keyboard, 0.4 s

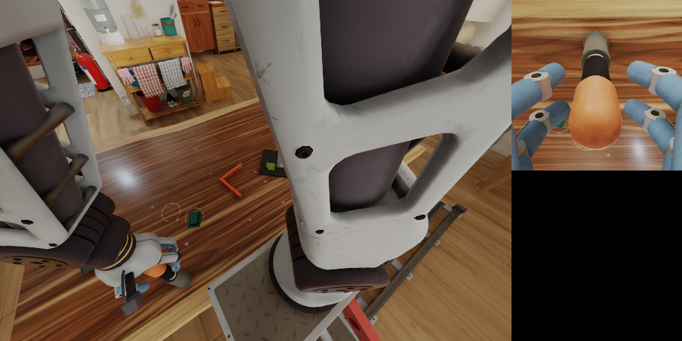R -226 445 79, -1 100 0, -84 0 -54, 50, tips 18 -33 147, 18 33 146, -18 33 146, -18 -33 147. Base. Head -34 50. Camera 1388, 0 77 64, 100 0 0

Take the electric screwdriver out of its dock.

> d1 f30
